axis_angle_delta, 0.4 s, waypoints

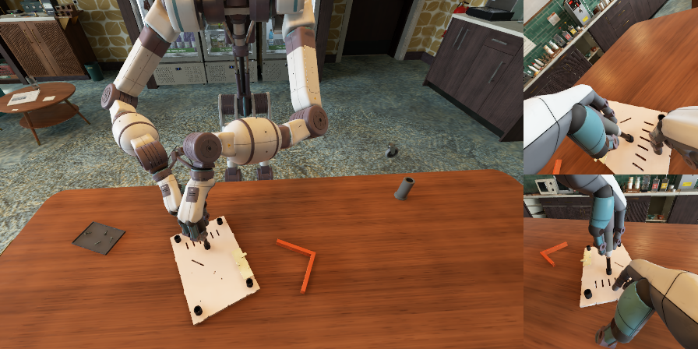R 569 -175 809, -10 51 -85, 99 -1 -12, 60, tips 21 3 153, 21 113 155, 9 54 93. L 690 -131 883, -3 9 -99, -96 27 6, 18, tips 21 -37 152, 34 -79 154, 9 -73 154. Base. Camera 1112 38 1487, -73 3 -68, 5 100 -2

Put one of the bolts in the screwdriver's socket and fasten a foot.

right position: 0.1 0.0 0.0; gripper: 6.0; thumb: 0.0 0.0 0.0; index: 0.0 0.0 0.0; middle: 0.0 0.0 0.0
left position: 0.0 0.1 -0.9; rotation: 0.86 0.46 0.23 0.2; gripper: 0.3; thumb: 0.6 -3.2 -1.2; index: -0.4 2.4 -1.0; middle: 0.0 0.7 -0.2
base: 0.0 0.0 0.0
